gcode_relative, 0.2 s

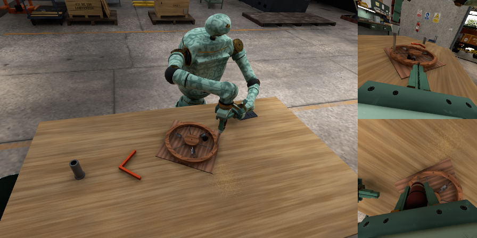R 632 -271 948, 9 6 -99, 50 -87 0, 35. L 503 -112 842, 7 -99 -9, -100 -7 0, 2. Base. Camera 1128 -873 1631, -62 41 -66, 50 86 6

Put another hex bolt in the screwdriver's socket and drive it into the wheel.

T1 G91 G1 X0.5 Y-0.3 Z-2.5 A0.0 B0.0 C0.0 S24.7
T2 G91 G1 X0.0 Y0.0 Z0.0 A0.0 B0.0 C0.0 S0.1
